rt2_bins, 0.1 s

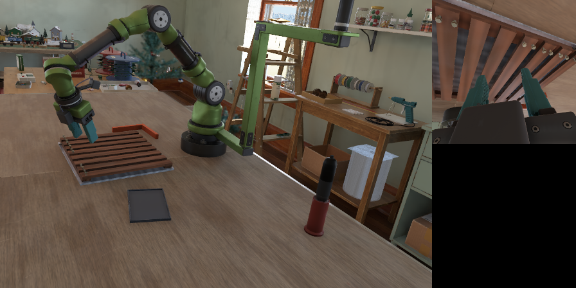R 416 15 91, -32 -26 -91, 59 -81 2, 50. Camera 584 1042 476, -49 -80 -36, -87 48 11

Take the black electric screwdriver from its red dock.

0 121 144 129 131 125 138 119
